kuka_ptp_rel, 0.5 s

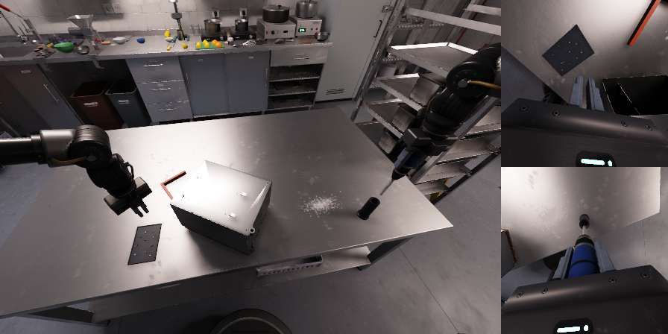R joints 116 51 -125 82 -78 18 -62, 543 -491 1077, 0 0 -100, 0 -100 0, 37. L joints 96 51 -117 109 -68 -4 17, 465 364 932, 0 0 -100, 76 -65 0, 9. Torso joints 812. Base. Camera 131 -1 1508, 68 0 -73, -1 -100 0

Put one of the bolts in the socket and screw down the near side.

R: PTP_REL {A1 -0.05, A2 0.00, A3 0.00, A4 -0.01, A5 0.05, A6 -0.02, A7 0.00}
R: GRIP(0.4)
L: PTP_REL {A1 -5.73, A2 2.52, A3 2.37, A4 -2.78, A5 1.21, A6 -2.89, A7 41.35}
L: GRIP(9.3)
